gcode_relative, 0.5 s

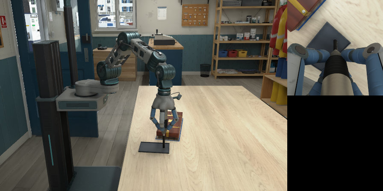R 511 -415 882, -3 -5 -100, -17 -98 5, 23, tips 0 -26 155, 28 0 156, 0 16 156, -15 0 156. Base. Camera 430 -1495 1374, -1 95 -30, 100 1 -1

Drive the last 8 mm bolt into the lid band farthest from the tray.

G91 G1 X3.7 Y2.8 Z0.1 A-0.2 B0.1 C19.5 S8.4
